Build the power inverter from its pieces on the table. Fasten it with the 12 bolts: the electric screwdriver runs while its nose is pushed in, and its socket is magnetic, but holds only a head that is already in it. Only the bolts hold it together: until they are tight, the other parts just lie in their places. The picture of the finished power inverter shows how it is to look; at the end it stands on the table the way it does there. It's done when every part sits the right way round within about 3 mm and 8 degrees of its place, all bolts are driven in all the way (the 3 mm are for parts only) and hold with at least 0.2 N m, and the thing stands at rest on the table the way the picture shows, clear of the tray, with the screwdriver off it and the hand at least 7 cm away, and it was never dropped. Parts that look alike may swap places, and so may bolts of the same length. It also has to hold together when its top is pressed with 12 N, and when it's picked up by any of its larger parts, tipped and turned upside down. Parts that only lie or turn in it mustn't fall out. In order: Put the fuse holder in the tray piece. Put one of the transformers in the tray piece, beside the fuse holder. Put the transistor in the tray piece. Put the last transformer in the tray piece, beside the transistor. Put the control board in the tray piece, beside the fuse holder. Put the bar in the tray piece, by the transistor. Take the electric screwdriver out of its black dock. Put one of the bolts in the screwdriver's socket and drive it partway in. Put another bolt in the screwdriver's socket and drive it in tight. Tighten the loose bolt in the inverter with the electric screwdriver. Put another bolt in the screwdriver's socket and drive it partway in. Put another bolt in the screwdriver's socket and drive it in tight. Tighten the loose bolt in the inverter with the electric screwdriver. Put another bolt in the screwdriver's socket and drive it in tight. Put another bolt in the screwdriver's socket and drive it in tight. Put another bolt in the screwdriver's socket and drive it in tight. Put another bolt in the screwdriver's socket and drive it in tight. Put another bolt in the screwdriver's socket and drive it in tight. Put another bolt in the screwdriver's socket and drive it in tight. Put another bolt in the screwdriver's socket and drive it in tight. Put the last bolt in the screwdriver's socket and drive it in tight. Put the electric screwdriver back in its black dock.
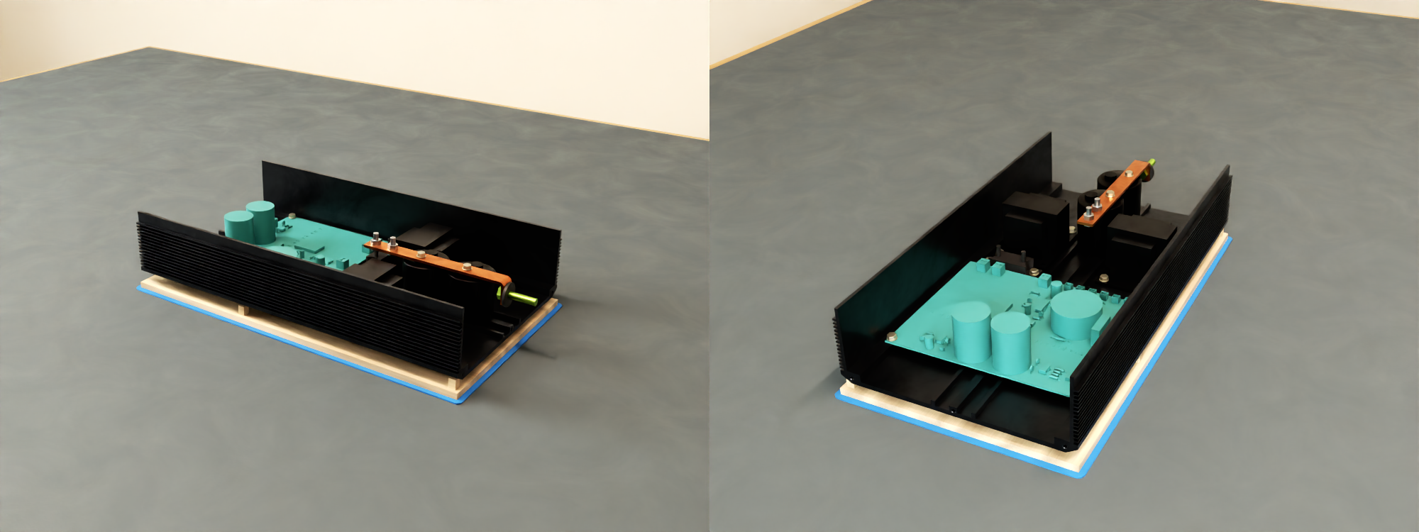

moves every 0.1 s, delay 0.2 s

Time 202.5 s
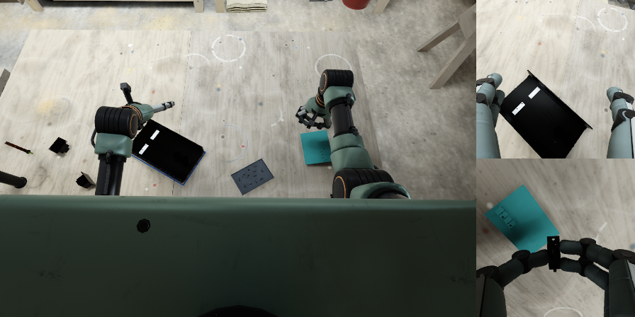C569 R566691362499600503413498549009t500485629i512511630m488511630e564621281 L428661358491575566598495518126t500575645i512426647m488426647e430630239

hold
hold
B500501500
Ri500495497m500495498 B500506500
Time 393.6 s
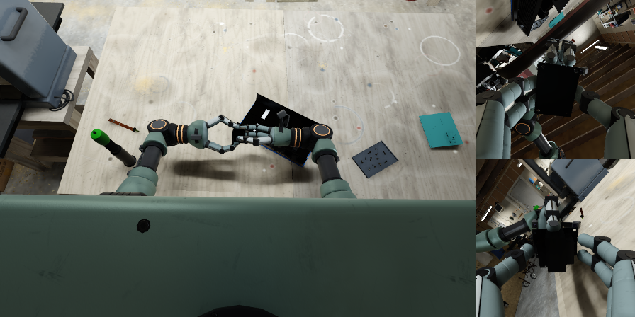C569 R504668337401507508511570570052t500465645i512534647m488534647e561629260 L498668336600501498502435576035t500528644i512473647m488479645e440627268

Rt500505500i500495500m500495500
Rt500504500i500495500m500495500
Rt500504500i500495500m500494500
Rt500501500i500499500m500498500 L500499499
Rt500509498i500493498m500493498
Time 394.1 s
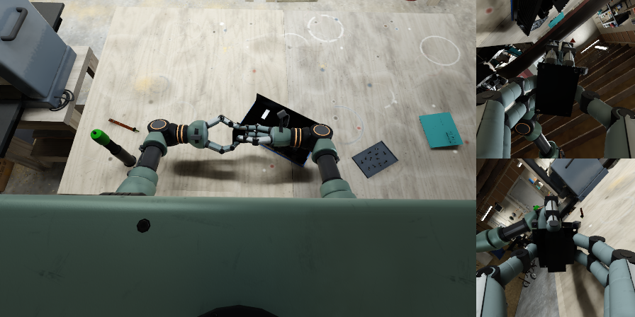C569 R504668337401507508511570570040t500471645i512528647m488528647e561629260 L498668336600501498502435576035t500528644i512473647m488479645e440627268

Rt500522492i500483494m500483494
Rt500533485i500473490m500473490
Rt500533485m500473490 L500498499
Rt500533485i500473491m500472490
hold
Ri500473490
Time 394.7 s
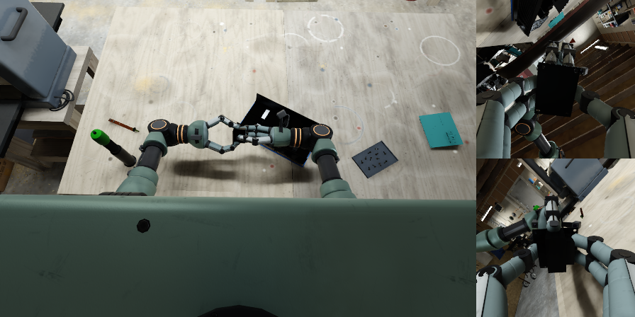C569 R504668337401508508511570570035t500474644i512527646m488527646e561629260 L498668336600501498502435576035t500528644i512473647m488479646e440627268

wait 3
Lt500476492i500524491m500515496
Lt500491498i500509498m500505499
Lt500501500i500499500m500499500
Lt500502500i500498500m500498500
Lt500503500i500498500m500497500
Lt500504500i500497500m500497500
Lt500510501i500490500m500485500
Lt500508501i500489500m500483500
Li500493500
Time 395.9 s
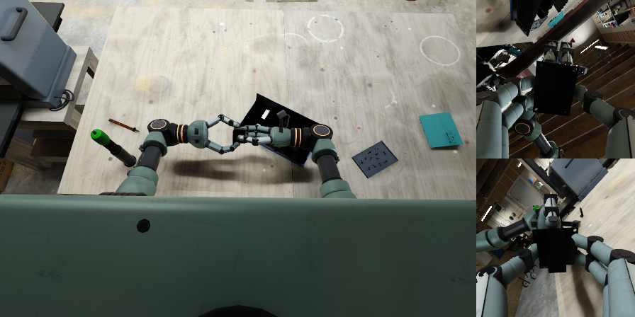C569 R504668337401508508511570570035t500474644i512527646m488527646e561629260 L498668336600500498502435576048t500534645i512467647m488471646e440627268

Lt500502500i500498500m500496500
L498500499i500501500m500501500
L488499499t500501500
L477499499
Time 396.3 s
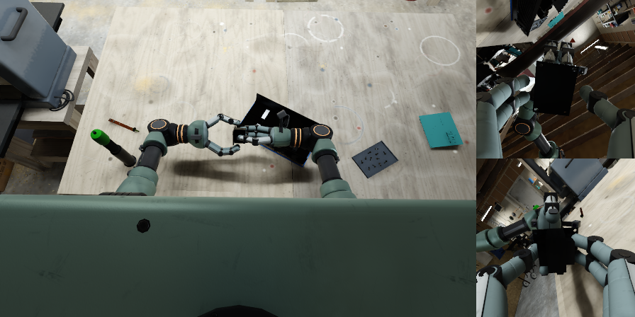C569 R504668337401508508511570570035t500474644i512527646m488527646e561629260 L498668336600501498502435576063t500540645i512460647m488460646e440627268

L471499499
L472498500
L483498499
hold
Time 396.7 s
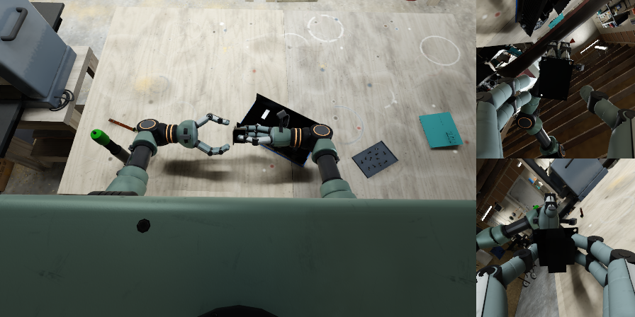C569 R504668337401508508511570570035t500474644i512527646m488527646e562629260 L487668337600501498502435576062t500540645i512461647m488461646e434626269

hold
hold
hold
hold
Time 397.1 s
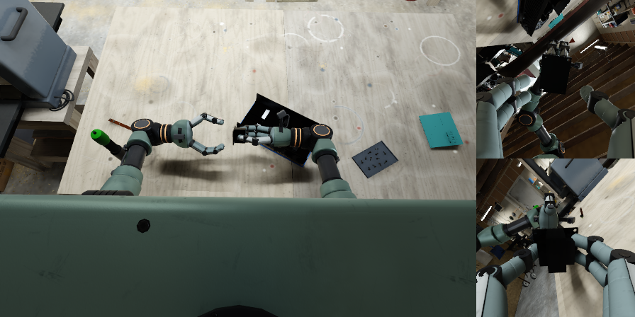C569 R504668337401508508511570570035t500474644i512527646m488527646e561629260 L485668336600501498502435576062t500540645i512461647m488461646e433626269

R502499499503499498500 L497497500501500503500
R507500499507497495500 L493494503504500508500
R514500501512494491500 L487489506507500514500
R522502502518490486500 L480485508511499521500
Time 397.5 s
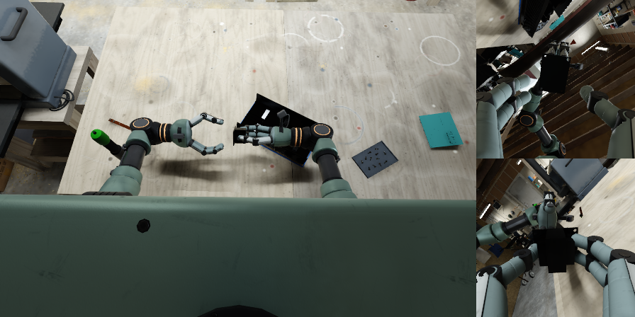C569 R506668337401511506512566574035t500474644i512527646m488527646e562629260 L484667337600506498506434575062t500540645i512461647m488461646e432627267

R527503503523487483500 L475482510514499527500
R531504504526485480500 L472480511517498530500
R534504505528483478500 L470478512520497532500
R537505505529480477500 L468475512523496533500
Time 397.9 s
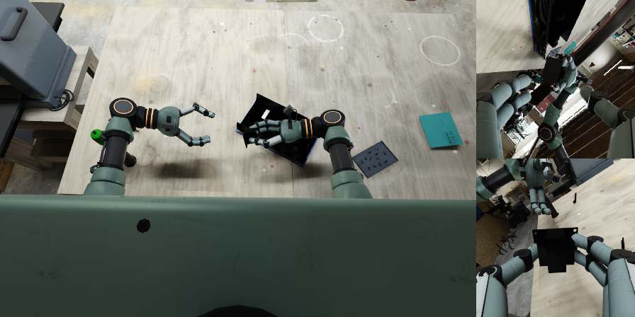C569 R517671339406535496509536593035t500474644i512527646m488527646e568628264 L473661342590543504532427561062t500540645i512461647m488461646e424627260

R537505504527478477500 L469475512524496532500
R538505503526476476500 L470477513526496532500
R538506503524475475500 L472478513527495531500
R538506505523473474500 L471478513529495530500
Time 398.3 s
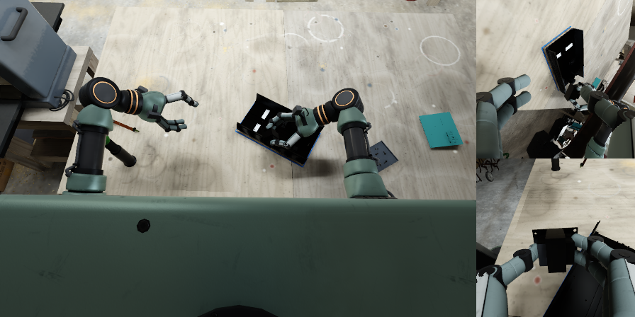C569 R533675341427568490482496598035t500474645i512527646m488527646e572626267 L458652349559575531564434538062t500540645i512461647m488461646e419627253

R537506506520473474500 L471480512530495529500
R538508506517472473500 L471482511530495529500
R539509505515472472500 L471483511530496529500
R535507504511475474500 L475485509527496525500
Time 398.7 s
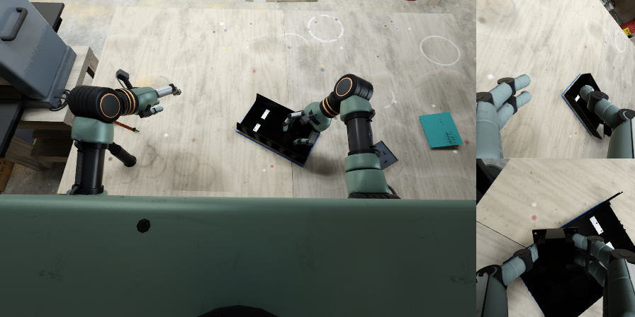C569 R551679344464593492439483578035t500474645i512527646m488527646e570626269 L444643356521571567588456519062t500540645i512461647m488461646e423629241

R530506503508479477500 L479488508524497520500
R520503502505485484500 L486493505516498514500
R511501500503492491500 L492497503509498508500
R504500500501497496500
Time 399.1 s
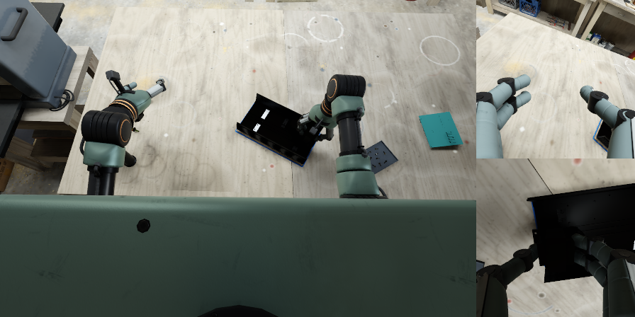C569 R565682346497600499415498553035t500474645i512527646m488527646e566627267 L435637360499548588597479512062t500540645i512461647m488461646e428629232

R501499499500499499500 L499499500501500501500
hold
hold
hold
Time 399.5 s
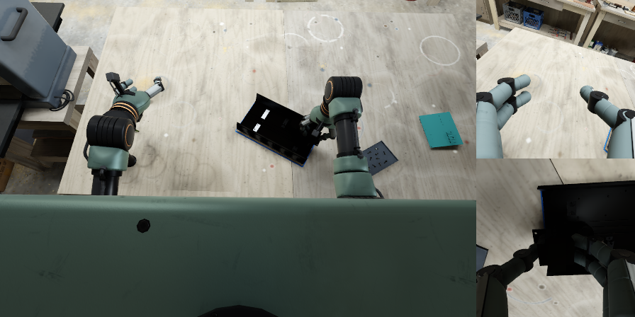C569 R566683346500600500414501550035t500474645i512527646m488527646e565627267 L434636361497545589598482512062t500540645i512461647m488461646e429629231

B500503500
B500515500
B501531500
B501542500
B501544500
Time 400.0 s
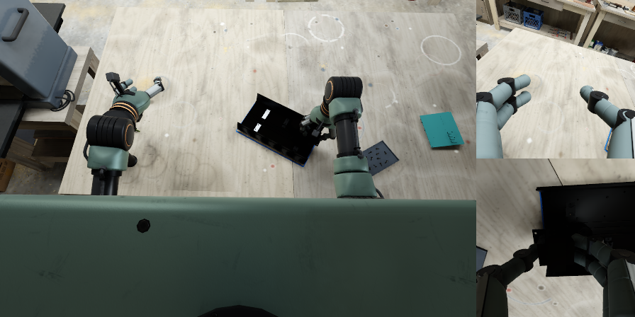C569 R565684346500600500414500550035t500474645i512527646m488527646e560627267 L433636361497545589598483512062t500540645i512461647m488461646e424629231

L494501498 B500536500
B500522500
hold
hold
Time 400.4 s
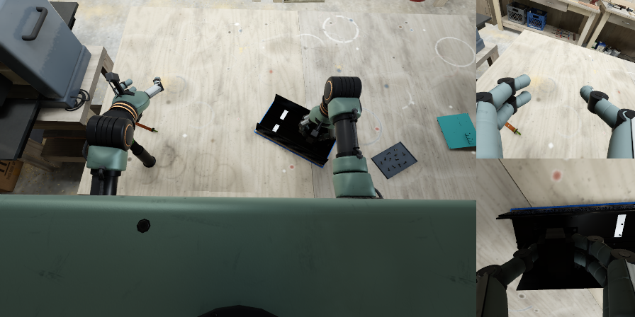C569 R568682346501600500414501551035t500474645i512527646m488527646e568627267 L435637361498545589597481512062t500540645i512461647m488461646e433629230

R506500499
hold
hold
hold
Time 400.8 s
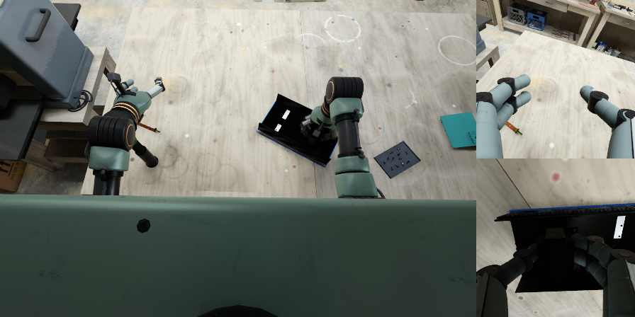C569 R565684346500600500414500551035t500474645i512527646m488527646e563627267 L433636361497545589598483512062t500540645i512461647m488461646e427629231

hold
hold
L503498499
hold
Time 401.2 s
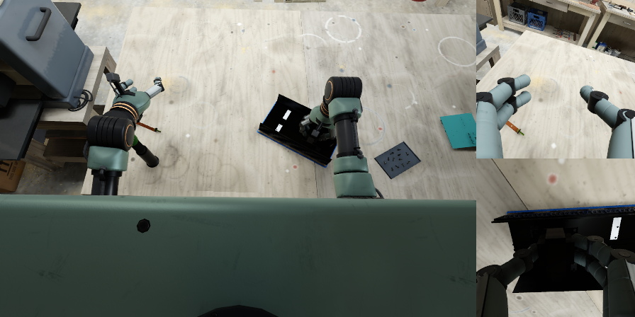C569 R566683346501600500414501551035t500474645i512527646m488527646e566627267 L434637361497545589598482512062t500540645i512461647m488461646e430629231

R499499499
hold
hold
hold
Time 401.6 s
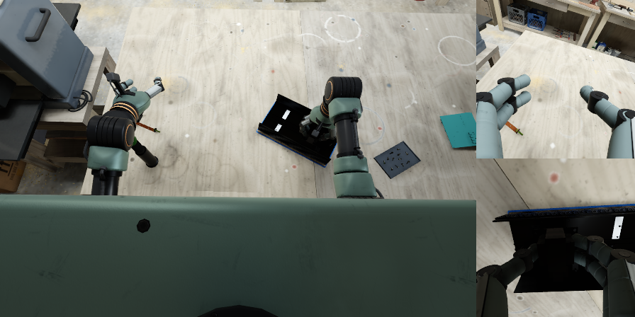C569 R566684346500600500414500551035t500474645i512527646m488527646e565627267 L434637361497545589598482512062t500540645i512461647m488461646e429629231

hold
hold
hold
hold
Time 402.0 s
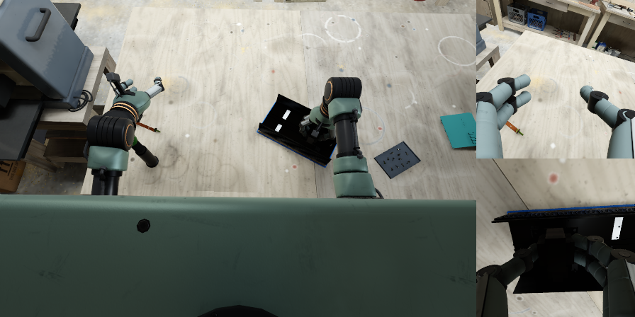C569 R566684346500600500414500551035t500474645i512527646m488527646e565627267 L434637361497545589598482512062t500540645i512461647m488461646e429629231

hold
hold
L500499498
hold
hold
hold
hold
hold
hold
Rm500472489
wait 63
R500498499
R500502499
R501507499501500501500
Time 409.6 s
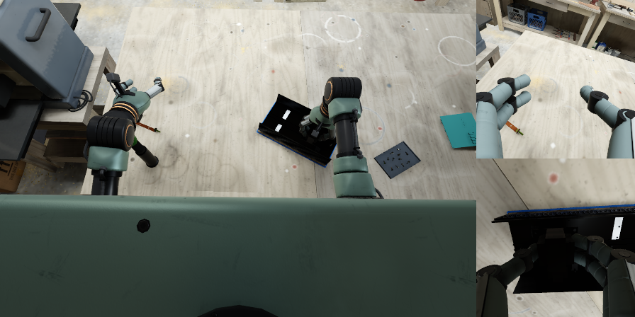C569 R566684346500600500414500551035t500474645i512527646m488527646e565627267 L434637361497545589598482512062t500540645i512461647m488461646e429629231

R501514499
R501521499502500501500
R500523499
R500520499
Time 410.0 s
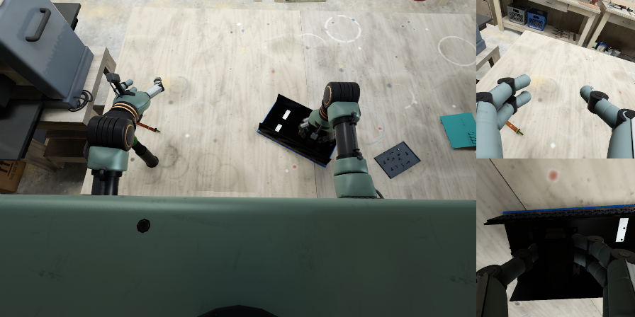C569 R566691347499600501414499551035t500474645i512527646m488527646e566627266 L434637361497545589598482512062t500540645i512461647m488461646e429629231

R499515499
R500510499
R500505499
R501501499
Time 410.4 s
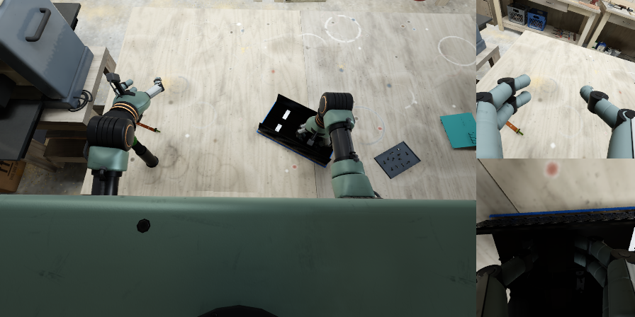C569 R566699346499600502414498551035t500474645i512527646m488527646e565627267 L434637361497545589598482512062t500540645i512461647m488461646e429629231

hold
hold
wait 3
Rt500532486
hold
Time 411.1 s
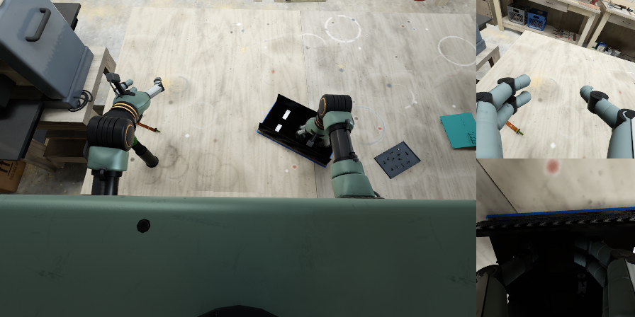C569 R567700346499600502414498551035t500474645i512527646m488527646e565627267 L434637361497545589598482512062t500540645i512461647m488461646e429629231

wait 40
R500497499
R500496499
hold
hold
hold
hold
hold
R499498499
R499500499
R500502499
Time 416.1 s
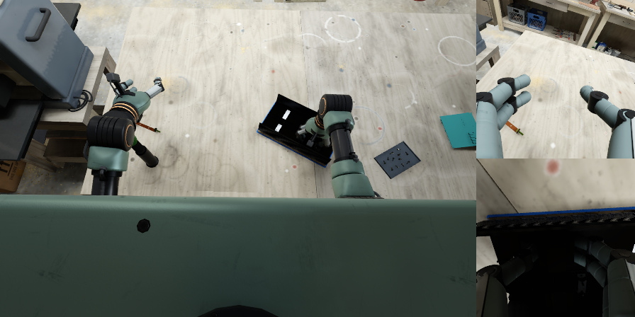C569 R566699346499600502414498551035t500474645i512527646m488527646e565627267 L434637361497545589598482512062t500540645i512461647m488461646e429629231

R500502499
R500502499i500473490m500472489
Rt500530485i500475491m500475491
R500499500
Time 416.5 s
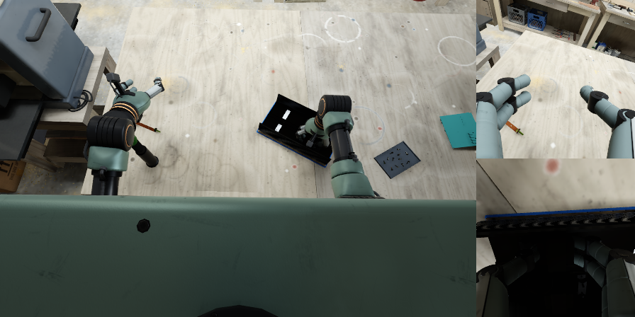C569 R567700347499600502414498551029t500477644i512523645m488523645e565627268 L434637361497545589598482512062t500540645i512461647m488461646e430629231

R500500499
R500500499
Rt500531485i500476491
hold
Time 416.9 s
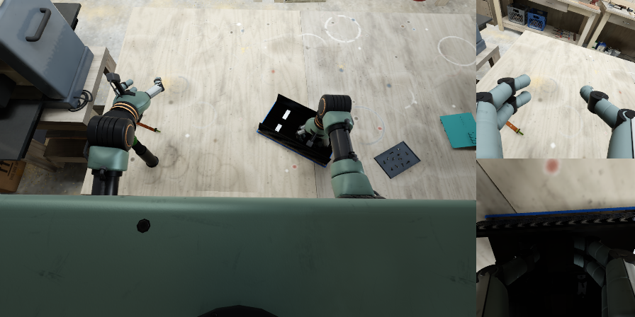C569 R567700347499600502414498551029t500477644i512523645m488523645e565627268 L434637361497545589598482512062t500540645i512461647m488461646e430629231

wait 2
Rt500524490i500481494m500481494
R499500499t500508498i500493499m500493499
Rt500499500i500501500m500501500
Rt500498500i500502500m500502500
Rt500498500i500503500m500503500
Rt500497500i500504500m500504500
R500499499t500494500i500505500m500505500
Rt500494501
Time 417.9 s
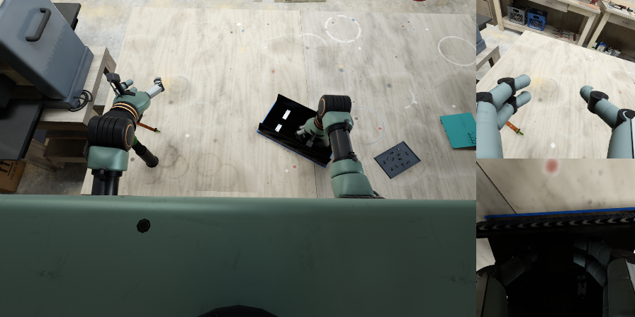C569 R566700347499600502414498551037t500473644i512527646m488527646e565627268 L434637361497545589598482512062t500540645i512461647m488461646e429629231

Ri500503501m500503501
hold
R500498499m500502500
R500494499i500501500m500501500
R501488499
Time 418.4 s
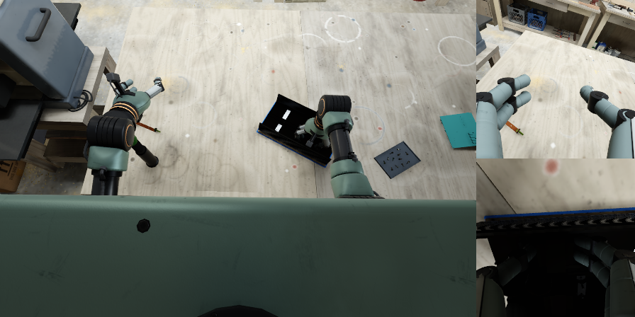C569 R566700347499600502414498550047t500467645i512531647m488531647e565627267 L434637361497545589598482512062t500540645i512461647m488461646e430629231

R501479499
R501470499
R500466499
R500467499
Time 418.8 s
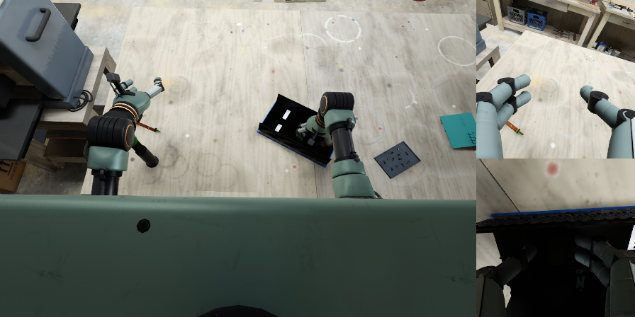C569 R566694347499600502414498550048t500467645i512532647m488532647e566627266 L434637361497545589598482512062t500540645i512461647m488461646e429629231

R500480499
hold
hold
hold
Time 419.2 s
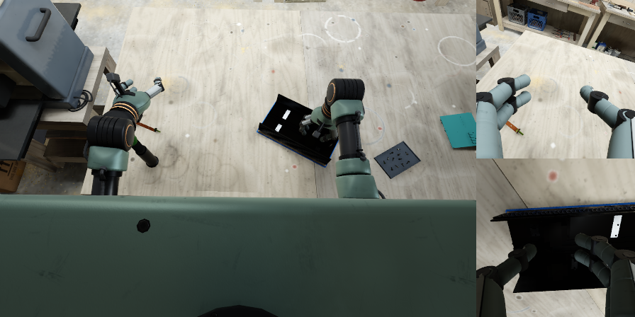C569 R567683347499600502414498550048t500467645i512532647m488532647e566627266 L434637361497545589598482512062t500540645i512461647m488461646e430629231

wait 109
Rt500499500i500501500m500501500
R504499500500498500500t500491500i500509500m500509500
R510499501500495500500t500482500i500517500m500518500
R521499503500491499500t500476500i500524500m500524500
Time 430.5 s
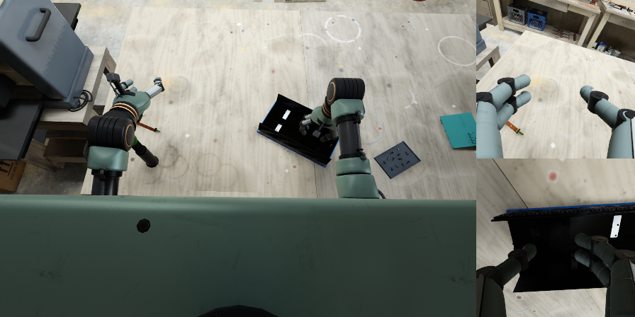C569 R567683347499600502413498550052t500465645i512534647m488534647e567627266 L434637361497545589598482512062t500540645i512461647m488461646e430629231

R534498504499487498500t500474500i500526500m500526500
R543498505499484498500t500481500i500521499m500521499
R547498506500482498500t500488500i500513499m500513499
R549498506500481498500t500492499
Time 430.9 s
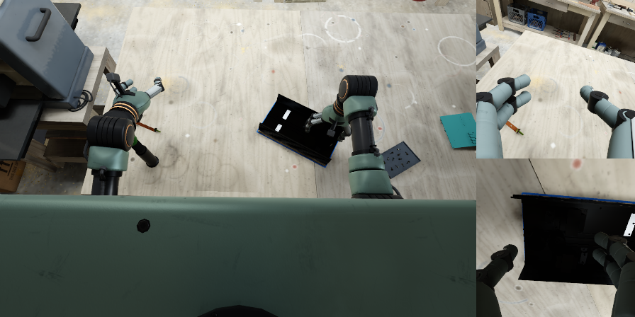C569 R580683349501600500406501533111t500436646i512563647m488563647e576625269 L434637361497545589598482512062t500540645i512461647m488461646e430629231

R550498506500482498500
R548498505499484498500t500499500
R543498504500486498500
R530498503500490499500
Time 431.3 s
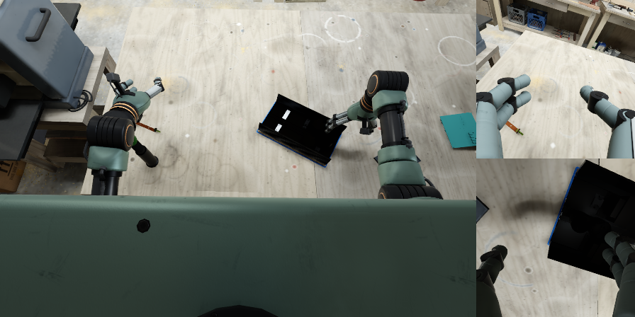C569 R602682352504600500400504507123t500428645i512569646m488569646e589619273 L434636361497545589598482512062t500540645i512461647m488461646e429629231

R519498501500494499500
R509498500
hold
R500499499
